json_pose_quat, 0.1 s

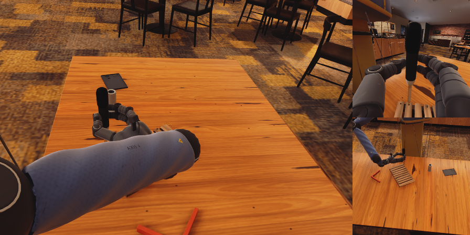R 480 -280 194, -27 96 0, 96 27 1, 23, tips 0 -22 177, 15 23 178, -15 23 177. Base. Camera 275 -962 708, 46 67 -58, 86 -50 10
{"arm": {"position": [0.480, -0.280, 0.194], "rotation": [0.563, -0.425, -0.563, -0.431], "gripper": 0.023, "thumb": [0.000, -0.022, 0.177], "index": [0.015, 0.023, 0.178], "middle": [-0.015, 0.023, 0.177]}, "base": [0.000, 0.000, 0.000]}

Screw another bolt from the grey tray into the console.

{"arm": {"position": [0.480, -0.281, 0.192], "gripper": 0.008, "thumb": [0.000, 0.001, 0.167], "index": [0.015, 0.003, 0.171], "middle": [-0.015, 0.005, 0.171]}}
